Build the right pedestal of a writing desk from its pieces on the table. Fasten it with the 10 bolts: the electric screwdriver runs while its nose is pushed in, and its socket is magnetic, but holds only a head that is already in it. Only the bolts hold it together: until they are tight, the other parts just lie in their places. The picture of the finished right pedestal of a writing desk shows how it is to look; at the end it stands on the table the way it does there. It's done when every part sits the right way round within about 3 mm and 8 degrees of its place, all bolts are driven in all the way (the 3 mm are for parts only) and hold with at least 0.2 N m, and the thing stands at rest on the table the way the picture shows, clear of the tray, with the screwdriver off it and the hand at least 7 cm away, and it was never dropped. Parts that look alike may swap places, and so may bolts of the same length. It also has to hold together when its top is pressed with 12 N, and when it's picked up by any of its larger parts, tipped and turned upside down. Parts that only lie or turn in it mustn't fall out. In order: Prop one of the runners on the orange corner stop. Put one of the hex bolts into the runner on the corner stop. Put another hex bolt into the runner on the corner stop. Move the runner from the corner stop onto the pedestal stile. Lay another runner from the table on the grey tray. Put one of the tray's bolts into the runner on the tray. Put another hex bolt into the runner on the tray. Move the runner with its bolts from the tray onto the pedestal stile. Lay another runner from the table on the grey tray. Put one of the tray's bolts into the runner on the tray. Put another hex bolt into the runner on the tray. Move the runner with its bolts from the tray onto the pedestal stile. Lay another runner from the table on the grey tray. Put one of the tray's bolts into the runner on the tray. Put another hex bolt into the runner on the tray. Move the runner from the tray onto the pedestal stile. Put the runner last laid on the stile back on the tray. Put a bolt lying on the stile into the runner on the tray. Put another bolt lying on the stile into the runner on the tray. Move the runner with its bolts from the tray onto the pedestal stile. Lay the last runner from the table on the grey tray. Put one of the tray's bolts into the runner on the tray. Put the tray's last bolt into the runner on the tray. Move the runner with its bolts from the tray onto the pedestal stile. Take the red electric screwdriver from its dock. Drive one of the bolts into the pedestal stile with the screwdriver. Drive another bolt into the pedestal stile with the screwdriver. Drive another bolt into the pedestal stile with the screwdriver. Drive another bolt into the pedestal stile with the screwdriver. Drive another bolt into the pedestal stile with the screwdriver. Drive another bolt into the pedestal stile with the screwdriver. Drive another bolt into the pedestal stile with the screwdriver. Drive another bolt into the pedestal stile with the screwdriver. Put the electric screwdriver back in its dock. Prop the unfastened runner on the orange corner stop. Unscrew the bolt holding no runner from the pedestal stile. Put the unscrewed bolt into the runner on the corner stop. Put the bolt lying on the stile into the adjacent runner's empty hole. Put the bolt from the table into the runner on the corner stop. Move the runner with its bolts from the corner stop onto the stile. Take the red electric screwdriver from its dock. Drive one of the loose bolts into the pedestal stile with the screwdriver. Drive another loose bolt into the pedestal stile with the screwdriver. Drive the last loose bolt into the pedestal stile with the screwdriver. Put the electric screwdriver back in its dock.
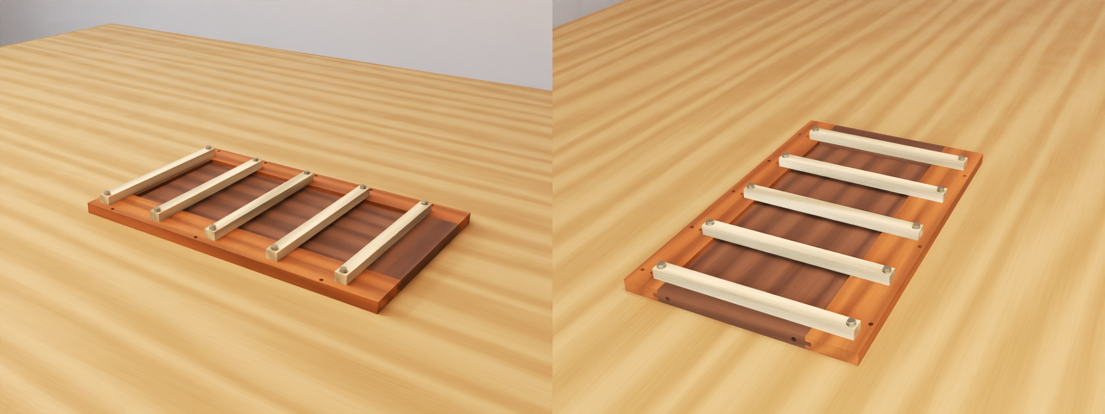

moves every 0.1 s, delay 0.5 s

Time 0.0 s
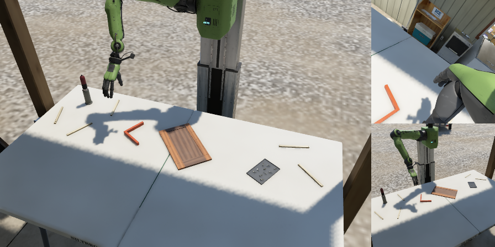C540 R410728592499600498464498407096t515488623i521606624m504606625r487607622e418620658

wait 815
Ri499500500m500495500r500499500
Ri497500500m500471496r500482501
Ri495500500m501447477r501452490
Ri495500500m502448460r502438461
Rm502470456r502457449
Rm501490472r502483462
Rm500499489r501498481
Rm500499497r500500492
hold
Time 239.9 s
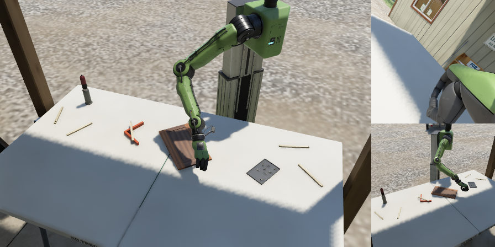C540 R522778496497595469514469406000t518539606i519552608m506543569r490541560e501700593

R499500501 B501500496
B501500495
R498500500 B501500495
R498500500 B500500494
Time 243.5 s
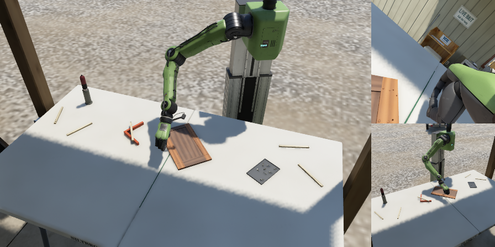C540 R471778532486595474476471407000t518539606i519552608m506543569r490541560e489698629

B503500475
R500500500 B503500475
B503500475
Rt499502499 B503500475
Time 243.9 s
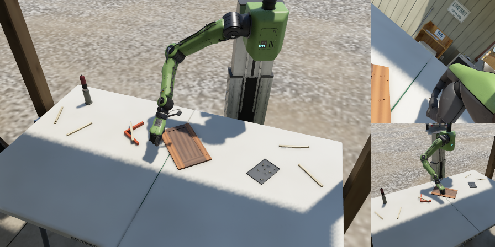C540 R464778540484596475470471409000t518539606i519552608m506543569r490541560e489698635

B503500475
B503500475
Rt500502499 B503500475
B502500475
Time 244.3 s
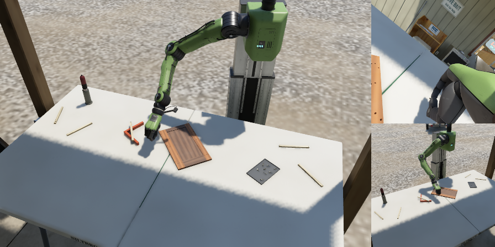C540 R456778551482596476462471412000t518539606i519552608m506543569r490541560e489698644

B502500475
B503500476
B503500476
R501500498 B503500476
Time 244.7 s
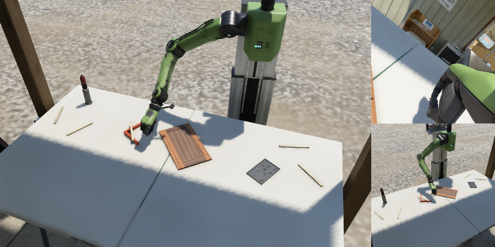C540 R450778561481596478456471415000t517539606i519552608m506543569r490541560e490698651

B503500477
B502500478
R501499499 B502500478
B502500478
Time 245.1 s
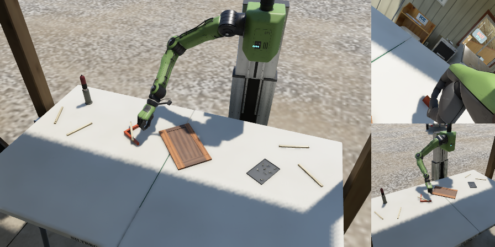C540 R445778571479596479449471419000t517539606i519552608m506543569r490541560e491698658

B503500478
R500500499 B503500479
B502500479
R501500499 B502500480
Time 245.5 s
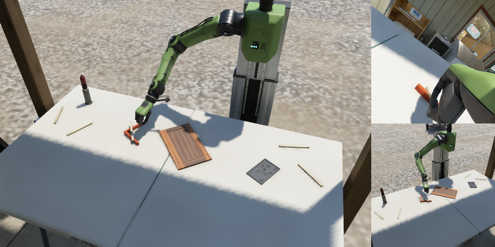C540 R441778581477596481444471422000t517539606i519552608m506543569r490541560e493698665

R501500499 B502500481
R501500498500499501500 B502500482
R501500498 B502500482
Rt501502499 B502500482
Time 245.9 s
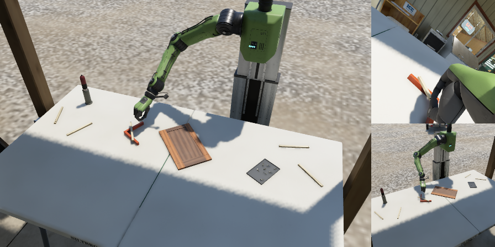C540 R437778590476595482439471426000t517539606i519552608m506543569r490541560e495698671

R501499499 B502500483
R501499498 B502500484
B502500485
R501500498 B502500486
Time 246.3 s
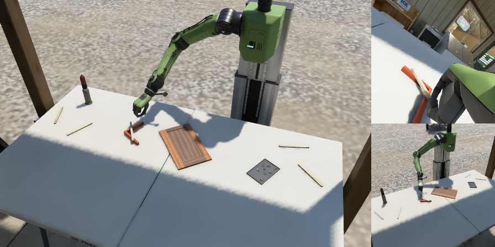C540 R435778598475595484435471429000t517539606i519552608m506543569r490541560e498699676

R501500498 B501500487
R501500498499499500500 B501500488
B501500488
R501500498 B501500489
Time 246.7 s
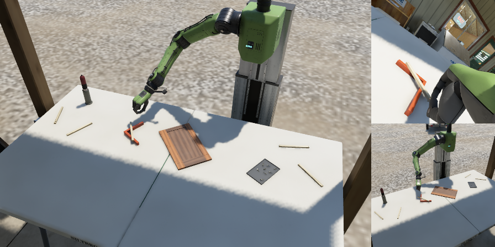C540 R434778606474595485432471433000t518539606i519552608m506543569r490541560e500699680

B501500490
R501499498 B501500491
R501499498 B501500491
R500499498500499501500 B501500492
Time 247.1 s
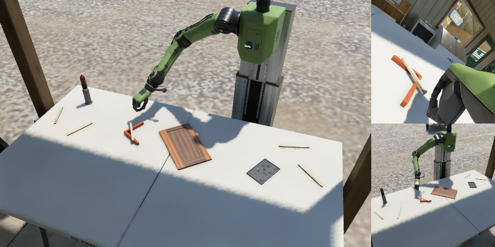C540 R433778611473595485430470435000t518539606i519552608m506543569r490541560e502699683

R500500498 B501500493
R501500497 B501500495
R501500497 B501500496
R501499497 B500500496
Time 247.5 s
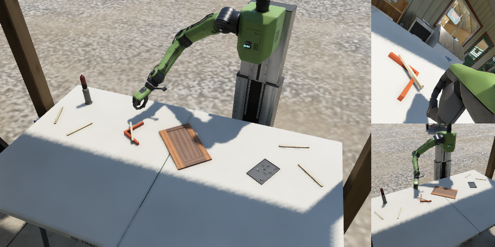C540 R433778614473595485428470437000t518539606i519552608m506543569r490541560e503700685

hold
R501499498 B500500498
R501499497500499501500
hold
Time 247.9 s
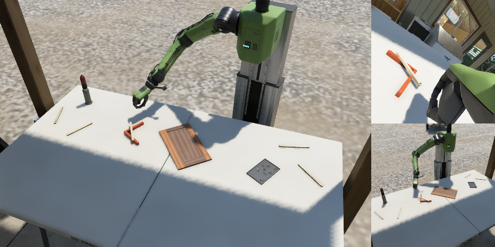C540 R432778617472595486428469438000t518539606i519552608m506543569r490541560e504700686

R501500498
hold
hold
R500500500
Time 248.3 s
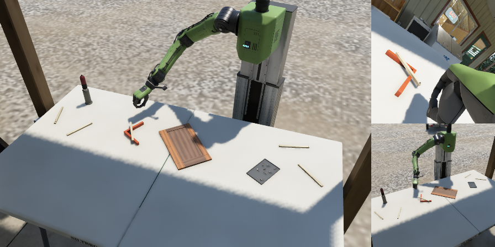C540 R433777617471595486427469439000t518539606i519552608m506543569r490541560e505701687

hold
hold
hold
hold
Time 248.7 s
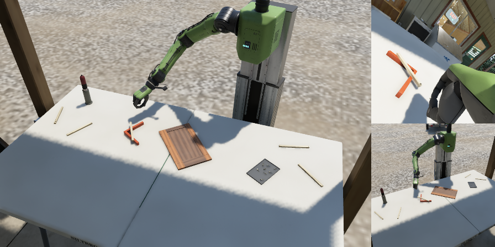C540 R433777616471595486428469438000t518539606i519552608m506543569r490541560e505701687

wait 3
R500500499500499501500
R499499495502498503500
R498499489503496505500
R498500484505493508500
R497500480507491511500
R497499477508490512500
R496499475509489513500
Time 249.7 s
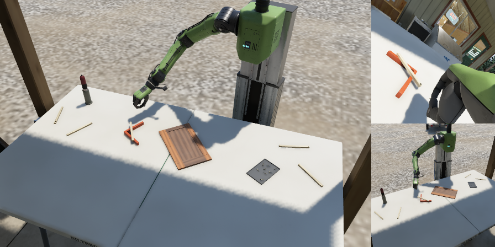C540 R433777616471595486428468438000t518539606i519552608m506543569r490541560e505701687

R496499474510490513500
R497499473510490513500
R498498472510490513500
R498498472511491512500
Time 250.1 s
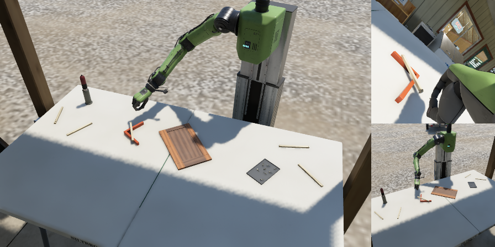C540 R431777609459591490441466427000t518539606i519552608m506543569r490541560e507709681

R498498472511491512500
R499499472512491512500
R499499471512491511500
R500499470513491511500
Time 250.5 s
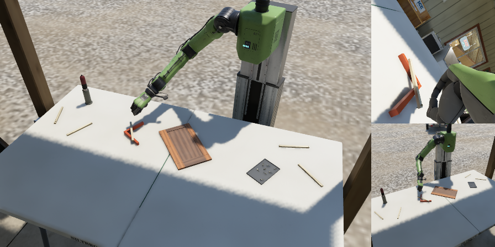C540 R429776597443582495460467414000t518539606i519552608m506543569r490541560e510717671

R500501469514491510500
R499503468514492509500
R499505468515492508500
R500508468515492506500
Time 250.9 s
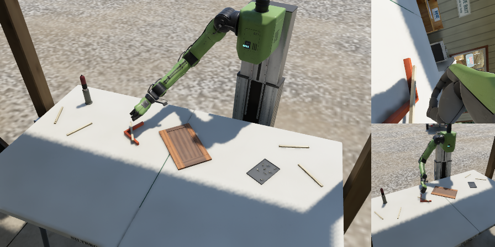C540 R428776587431573500475476406000t518539606i519552608m506543569r490541560e512722663

R500513470515493504500
R500516475513494502500
R501518486508497499500i500498499
R502516495504500497500
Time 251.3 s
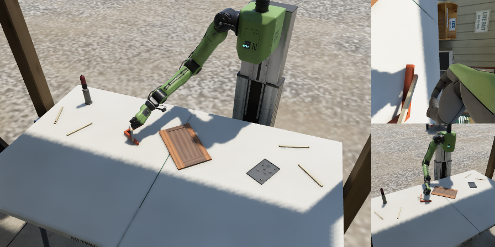C540 R427776572420560504491495400000t518539606i519552608m506543569r490541560e514728644

R501508499502501497500
R501502500
hold
hold
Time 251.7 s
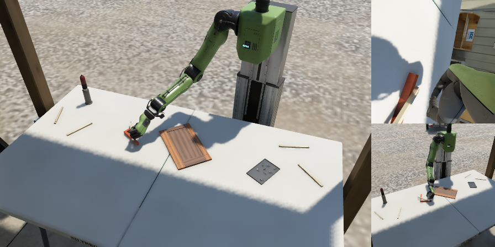C540 R427782560416554508501516401000t518539606i519552608m506543569r490541560e514728629

hold
hold
hold
hold
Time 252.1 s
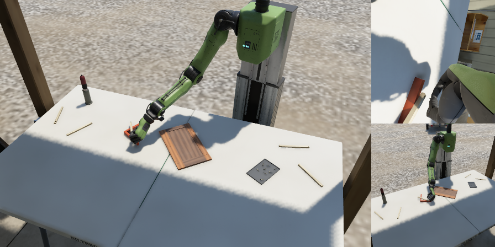C540 R427785560418556510500518402000t518539606i519552608m506543569r490541560e514727627

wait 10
R500501500
R500503501499501500500
R500504501498501499500
R501505501
R501504500
R501503499
R500502499
hold
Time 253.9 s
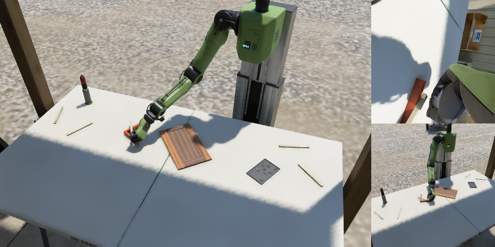C540 R427786560419557510500517401000t518539606i519552608m506543569r490541560e514727627

R500501500
R499501500
hold
hold
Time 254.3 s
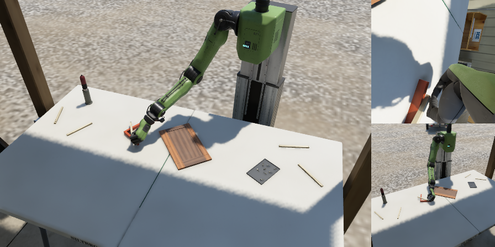C540 R427788560419557510500517401000t518539606i519552608m506543569r490541560e514727626

R500501500
hold
hold
hold
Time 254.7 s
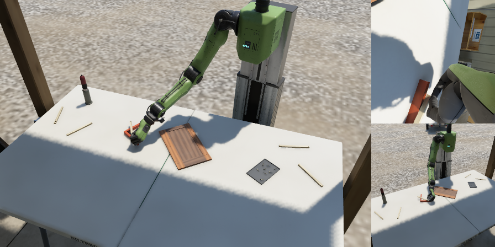C540 R427788560419557510500516401000t518539606i519552608m506543569r490541560e513727626

hold
hold
hold
hold
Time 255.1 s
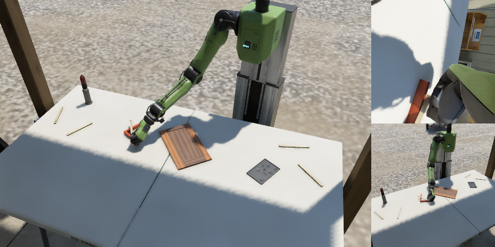C540 R427788560419557510500517401000t518539606i519552608m506543569r490541560e513727626

hold
hold
hold
hold
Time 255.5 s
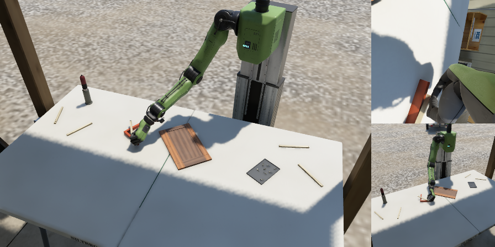C540 R427788560419557510500517401000t518539606i519552608m506543569r490541560e513727626

hold
hold
hold
hold
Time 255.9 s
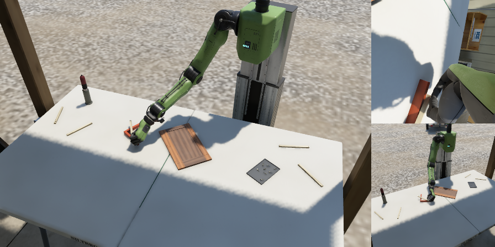C540 R427788560419557510500517401000t518539606i519552608m506543569r490541560e513727626

hold
hold
hold
hold
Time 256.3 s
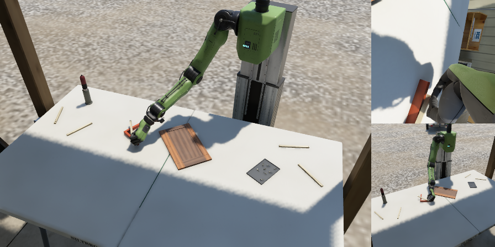C540 R427788560419557510500517401000t518539606i519552608m506543569r490541560e513727626

hold
R500498500
R500497500
R500497502
R500499503
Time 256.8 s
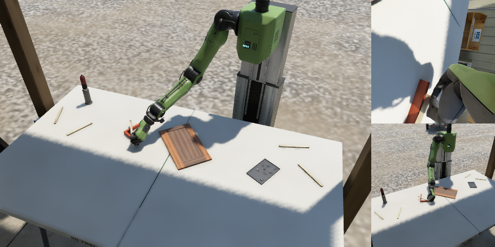C540 R427788560419557510500517401000t518539606i519552608m506543569r490541560e513727626

R500500502
hold
R499501500
hold
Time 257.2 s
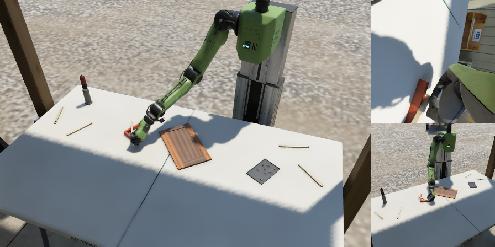C540 R427788560419557510500517401000t518539606i519552608m506543569r490541560e513727626

R499500500
R499500500
R499501500500500500500
hold
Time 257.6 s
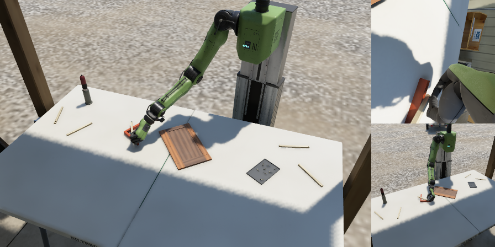C540 R427788561419557510499517401000t518539606i519552608m506543569r490541560e514727627

hold
R500500500
hold
hold
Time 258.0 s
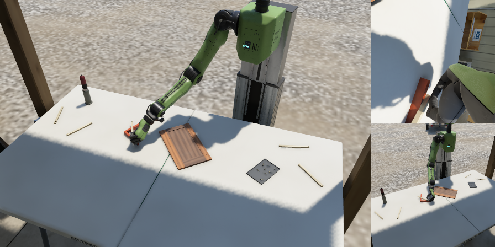C540 R426788561419557510499517401000t518539606i519552608m506543569r490541560e513727626

hold
hold
hold
hold
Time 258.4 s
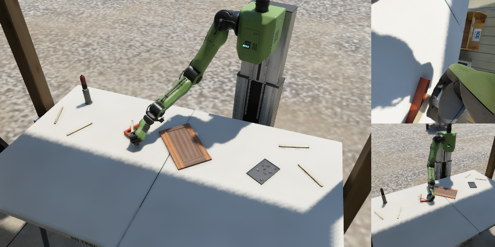C540 R426788561419557510499517401000t518539606i519552608m506543569r490541560e513727626

hold
hold
hold
hold
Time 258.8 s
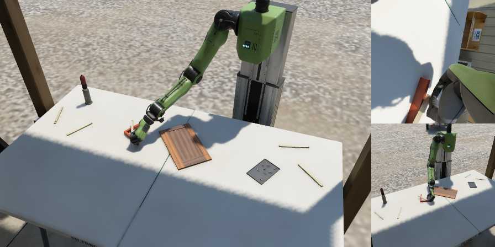C540 R426788561419557510499517401000t518539606i519552608m506543569r490541560e513727626

hold
hold
hold
hold
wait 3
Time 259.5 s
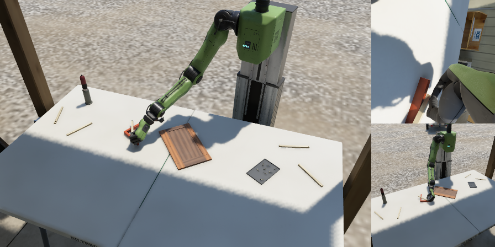C540 R426788561419557510499517401000t518539606i519552608m506543569r490541560e513727626

hold
R500498500
R500497499
R499498498t500502499i501497499
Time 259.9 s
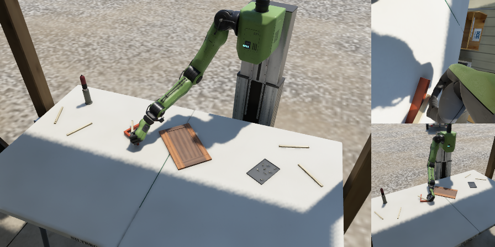C540 R426788561419557510499517401000t518539606i519552608m506543569r490541560e513727626

hold
R499500498
R500501499
R500501500
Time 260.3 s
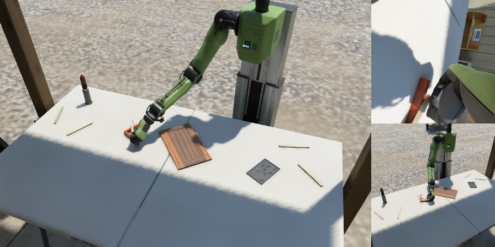C540 R426788561419557510499517401000t518539606i519552608m506543569r490541560e513727626

hold
R499501501
hold
R499501500t500503499
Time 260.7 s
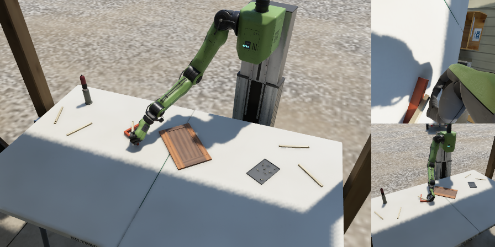C540 R426788560419557510499517401000t518539606i520551608m506543569r490541560e513727625

hold
hold
hold
hold
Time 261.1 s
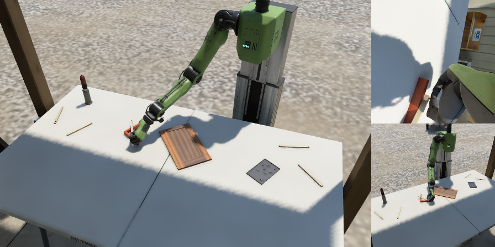C540 R426788560419557510499517401000t518539606i520551608m506543569r490541560e513726625

hold
hold
hold
hold
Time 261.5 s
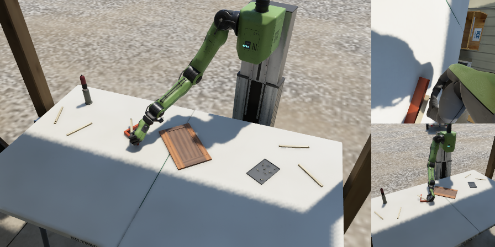C540 R425788560419557510499517401000t518539606i520551608m506543569r490541560e513726625

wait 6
Rt501503498
hold
Rt501503499
hold
hold
hold
